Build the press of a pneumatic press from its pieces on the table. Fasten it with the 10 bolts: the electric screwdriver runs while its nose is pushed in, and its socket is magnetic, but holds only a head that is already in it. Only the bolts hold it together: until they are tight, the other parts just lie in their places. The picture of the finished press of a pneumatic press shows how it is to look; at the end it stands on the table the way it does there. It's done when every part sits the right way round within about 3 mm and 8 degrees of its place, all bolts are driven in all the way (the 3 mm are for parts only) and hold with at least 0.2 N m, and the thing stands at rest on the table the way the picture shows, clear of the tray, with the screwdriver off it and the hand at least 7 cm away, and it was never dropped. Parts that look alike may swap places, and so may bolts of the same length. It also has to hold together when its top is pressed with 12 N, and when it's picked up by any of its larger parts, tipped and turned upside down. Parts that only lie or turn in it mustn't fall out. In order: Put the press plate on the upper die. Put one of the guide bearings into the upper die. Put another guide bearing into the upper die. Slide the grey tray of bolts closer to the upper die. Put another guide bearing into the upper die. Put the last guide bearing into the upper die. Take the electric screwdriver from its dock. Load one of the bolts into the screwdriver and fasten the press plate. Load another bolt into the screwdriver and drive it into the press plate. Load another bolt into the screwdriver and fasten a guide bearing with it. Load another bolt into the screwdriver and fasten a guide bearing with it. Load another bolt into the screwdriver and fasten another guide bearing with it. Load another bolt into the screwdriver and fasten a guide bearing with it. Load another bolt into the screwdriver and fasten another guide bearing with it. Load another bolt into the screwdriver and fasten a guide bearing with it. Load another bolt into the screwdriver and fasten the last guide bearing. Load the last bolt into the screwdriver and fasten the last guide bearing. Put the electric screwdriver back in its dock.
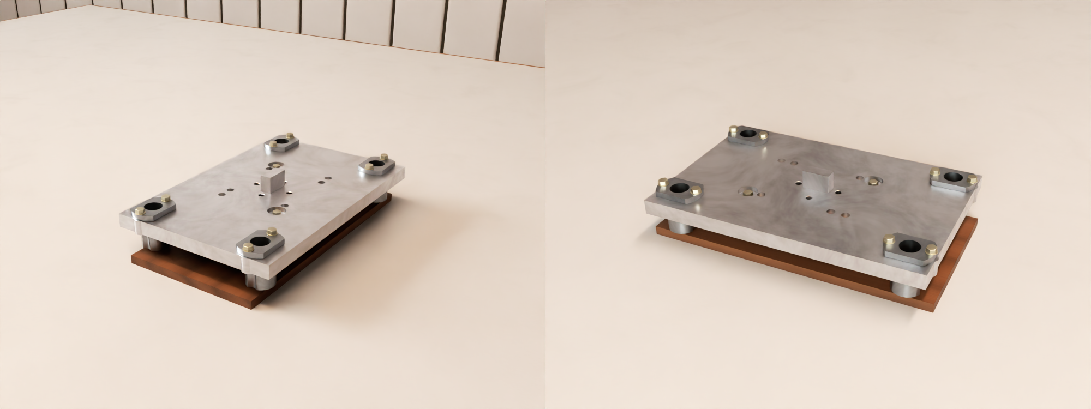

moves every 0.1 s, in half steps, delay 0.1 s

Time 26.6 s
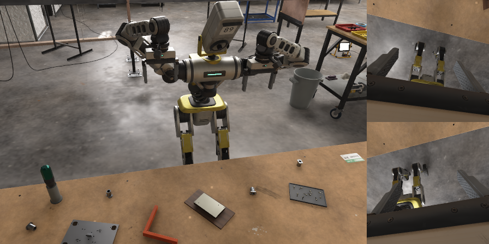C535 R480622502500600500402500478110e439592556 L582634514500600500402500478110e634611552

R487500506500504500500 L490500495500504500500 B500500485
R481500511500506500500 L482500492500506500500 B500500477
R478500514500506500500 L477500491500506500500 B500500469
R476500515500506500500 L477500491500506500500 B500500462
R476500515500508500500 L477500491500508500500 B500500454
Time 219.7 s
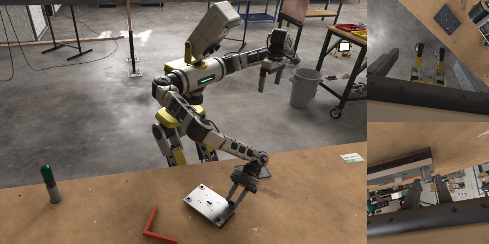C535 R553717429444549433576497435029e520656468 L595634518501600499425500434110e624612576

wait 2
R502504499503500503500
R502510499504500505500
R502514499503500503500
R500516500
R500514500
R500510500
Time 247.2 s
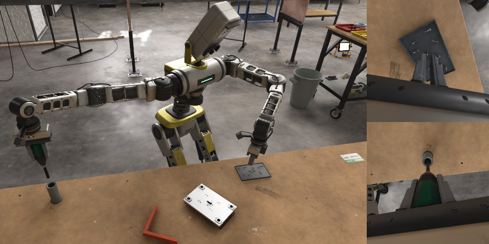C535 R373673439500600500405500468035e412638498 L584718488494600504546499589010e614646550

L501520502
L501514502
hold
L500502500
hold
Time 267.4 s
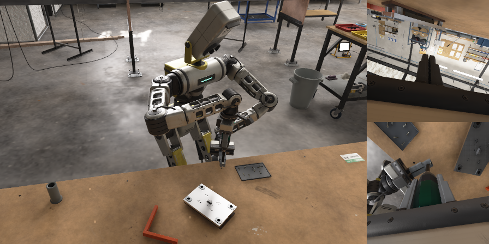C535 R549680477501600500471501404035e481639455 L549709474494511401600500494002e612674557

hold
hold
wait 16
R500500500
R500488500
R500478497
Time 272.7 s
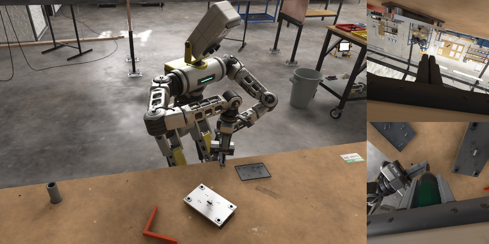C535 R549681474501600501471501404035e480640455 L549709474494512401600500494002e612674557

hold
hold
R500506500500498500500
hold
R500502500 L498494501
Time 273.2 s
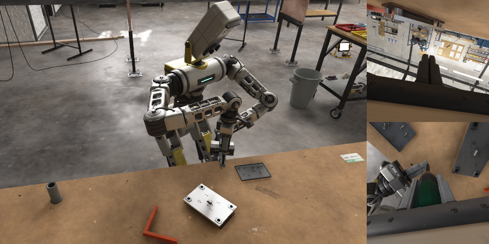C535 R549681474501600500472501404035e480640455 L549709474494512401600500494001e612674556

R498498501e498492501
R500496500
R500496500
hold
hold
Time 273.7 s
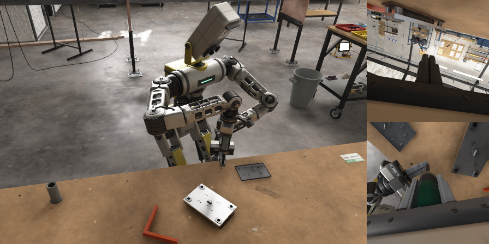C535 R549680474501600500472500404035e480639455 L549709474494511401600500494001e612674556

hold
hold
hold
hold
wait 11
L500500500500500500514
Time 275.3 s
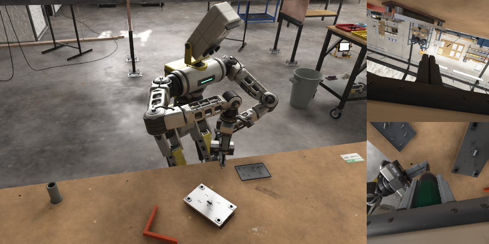C535 R549681474501600500472500404035e480639455 L549709474494511401600500494001e612674556

L500500500500500500513
hold
hold
R500492497
R500480487
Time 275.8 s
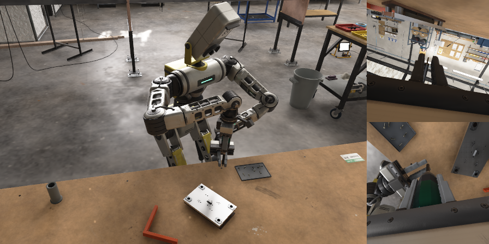C535 R549681474501600500472500404035e480639455 L548709474494511401600500494014e612674556

R499472480
R499474480
R499478483
R500482487
R501488492
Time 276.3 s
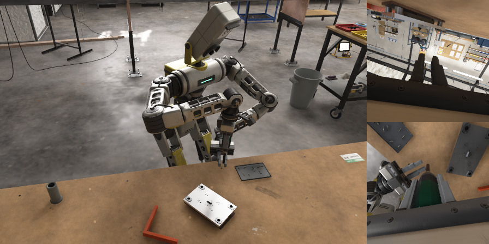C535 R548675469501600500472500404035e479637455 L549709474494511401600500494014e612674556

hold
R500496500
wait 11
R500498500
hold
hold
hold
hold
hold
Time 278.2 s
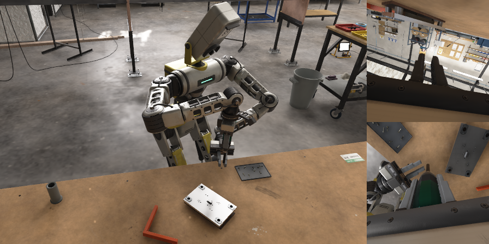C535 R548674469501600500472500404035e479636455 L549709474494511401600500494014e612674556

hold
hold
hold
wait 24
R499498498
R491502489 L513504502511498501500
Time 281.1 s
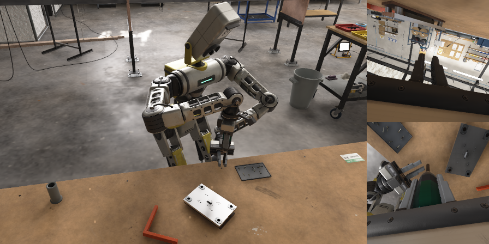C535 R548674469501600500472500404035e479636455 L549709474494511401600500494014e612674556

R481508477 L528508505525498505503
R469516461 L548514507543498508500
R458520444 L563518512559496507495
R450524435 L570518517565494508500
R448526436 L567518519566494509500e517370496
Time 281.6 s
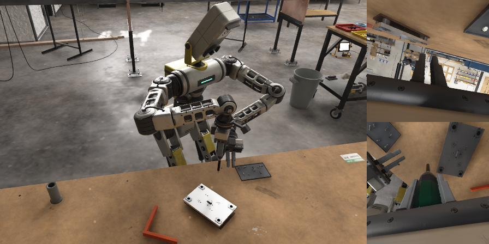C535 R539679457501600500472501404035e468640456 L562713476496550414600507499012e621657559

R453524442 L562518520562494508500e494356484
R460520450e462510508 L555512519553492507500
R462520456 L551514520549492505500
R465516459 L548510519545492504503e468426490
R470510462e477506507 L548504517544490502500e479462497
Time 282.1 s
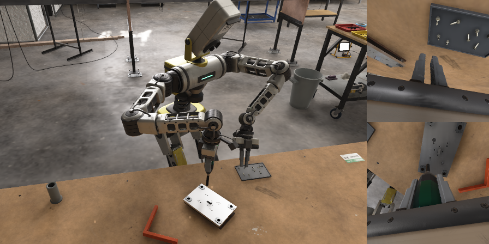C535 R528686443501600500472500404035e458643458 L577716481496584446599510510015e617627555

R473510468 L547506518545490504495e494502502
R477508470 L548504519549490502500e504524499
R481514477 L553510525555490500500
R484518482 L556512526557490502500
R491520489 L545510522547492502500
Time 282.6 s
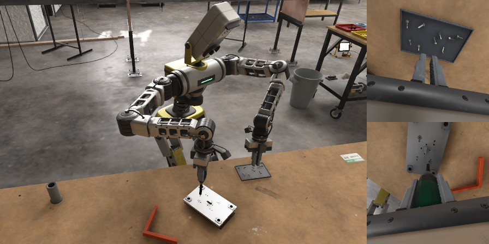C535 R523689437501600500472500404035e454644459 L590718485499599485598504522010e616630554

R498516494 L531508515533494501500
R499512498 L518512508518496500500
R500508500 L510516505509498498500
L503516503
L501512502
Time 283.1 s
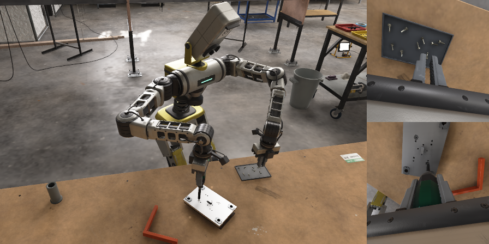C535 R522693435501600500472500404035e453645459 L596721488499600507597500526010e613637549

L500508500500500500500
hold
L500500500
hold
hold
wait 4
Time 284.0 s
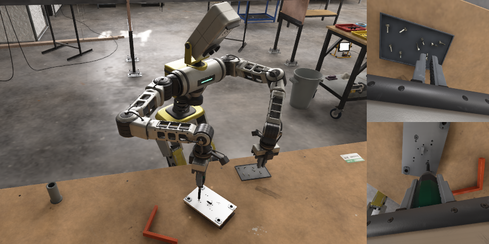C535 R522693435501600500472500404035e454645459 L596722488499600507597500526010e612638549

hold
R500500500
hold
hold
hold
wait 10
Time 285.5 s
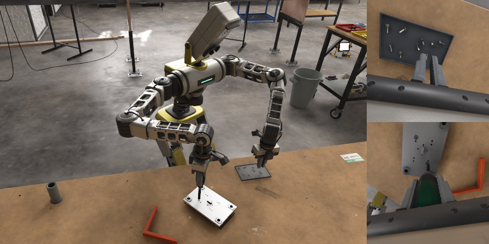C535 R522693435501600500472500404035e454645459 L596722488499600507597500526010e612638549

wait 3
R500498503 L500510500
R500502503 L500524500500498500500
R500504503 L500532500
R498506501 L500528500e495512494
R500504500 L500522500
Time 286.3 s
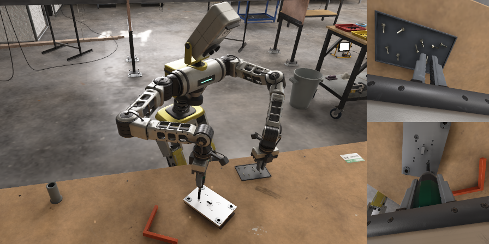C535 R522694436501600500472500404035e453645459 L596728488498600507596500527010e612641548

R500502500 L500516500
R500502500 L501512502
R502500499 L501502502500500500497
hold
hold
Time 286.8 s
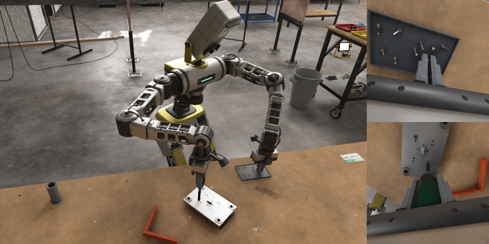C535 R522695436501600500472500404035e453645459 L596730488499600507596500527004e611643547

R501498502
R500498503
L500500497
R498498501 L500500494
R497498500 L500500494
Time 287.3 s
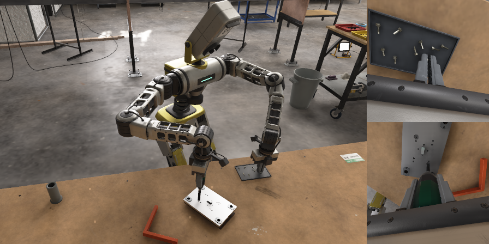C535 R522696436501600500472500404035e453645459 L596730488499600507596500527004e611643547

L502500493
R499498498 L502502496
R500502500 L500504497
hold
L500504500
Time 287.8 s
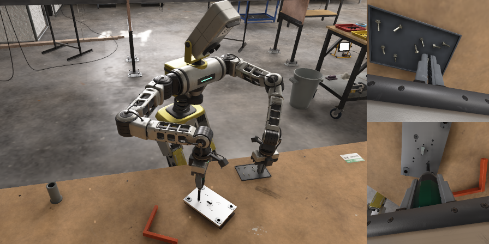C535 R522696436501600500472500404035e453645459 L596730487499600507596500527004e610644546

hold
L500504500500500500495
hold
hold
hold
hold
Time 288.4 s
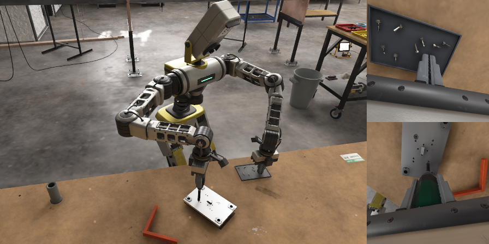C535 R522696436501600500472500404035e453645459 L596730487499600507596500527002e610644546

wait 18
L500500500
R502502499 L497488500498500501500
R500506500 L495474497494500500500
R501506502 L486468493486502499500
R500506500 L474472491474506501500
R500508500 L454478484455510499500
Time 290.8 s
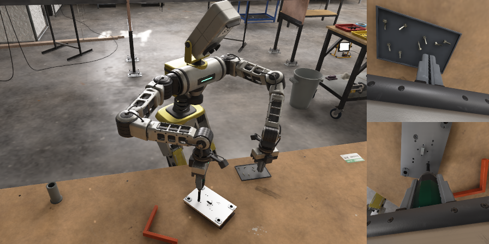C535 R522697436501600500472500404035e453645459 L594725486499600499597501526002e614638549

R500510500 L441482477442510500500e521454527
L438484480445510500500
R500508500 L446484483452510499500e497466505
L449488486455510499500
L449486486456510498500e524546519
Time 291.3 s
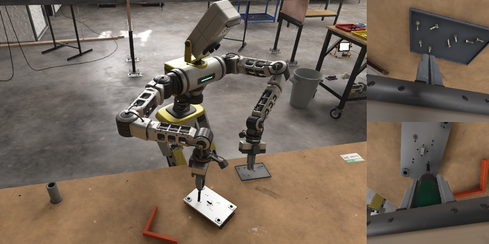C535 R522698436501600500472500404035e453646459 L580721481498589454599510513002e616630553

L450484485455508499500e539592530
L450482482452508496500e533618535
R498508501 L445478479444508493500e517644538
L439476478437506491500e496652535
L441472480437504491500
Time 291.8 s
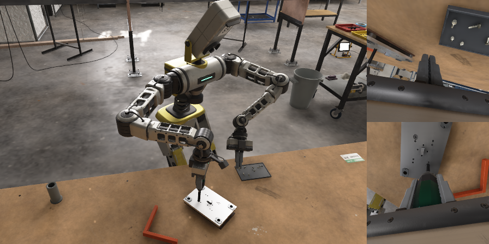C535 R522698436501600500472500404035e453645459 L565716477494560420600509500002e621661562

L443474483441504493500
L453480488452502493500
R500508500 L464486491464502494500
L472490495474502494500
R500508500 L479492497480500496500
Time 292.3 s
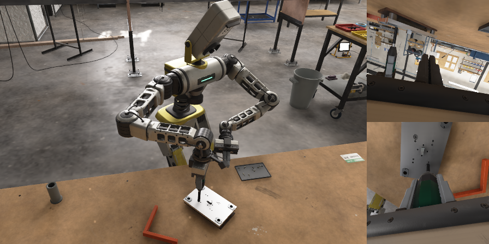C535 R522698436501600500472500404035e453645459 L552710474494521402600503495002e614680564

L486494499486500496500
R500508500 L489496499490502498500
L494500500494500500500
hold
R500508500
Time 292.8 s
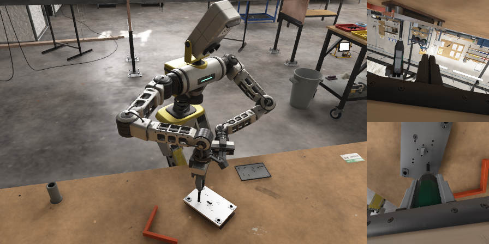C535 R522698436501600500472500404035e453645459 L549709474494511401600500494002e611683564

hold
hold
R498508501
hold
hold
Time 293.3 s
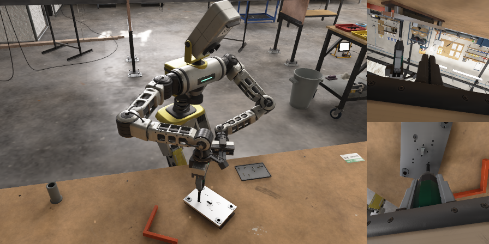C535 R522698436501600500472500404035e453645459 L549709474494511401600500494002e611683564

R500508500
hold
hold
R500508500
hold
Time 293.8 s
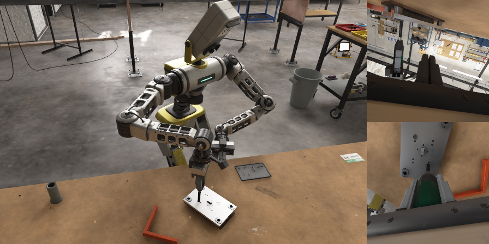C535 R522698436501600500472500404035e453645459 L549709474494511401600500494002e611683564

hold
R500508500
hold
R500510500
hold
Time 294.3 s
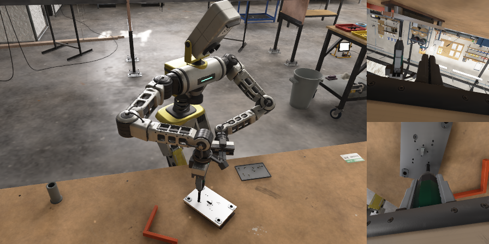C535 R522699436501600500472500404035e453646459 L549709474494511401600500494002e611683564

hold
hold
hold
hold
hold
